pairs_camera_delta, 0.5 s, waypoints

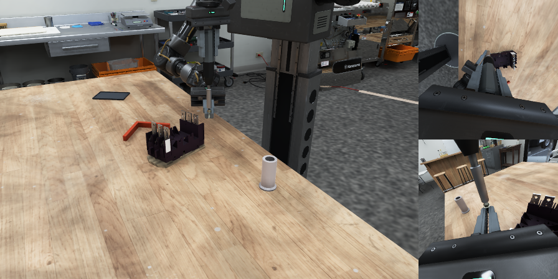R 0 -79 1062, 4 65 -76, -100 2 -4, 5. L -2 -244 967, 1 89 45, -91 20 -37, 29. Base. Camera 540, -1 -90 -44

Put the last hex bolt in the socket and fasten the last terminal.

R: position x=+0 y=-1 z=+0 grip=-4 | L: position x=+1 y=+14 z=+7 rotation rx=-0.1 ry=+0.0 rz=+0.0 grip=-29 | base forward=+0 left=+0 turn_left=+0.0
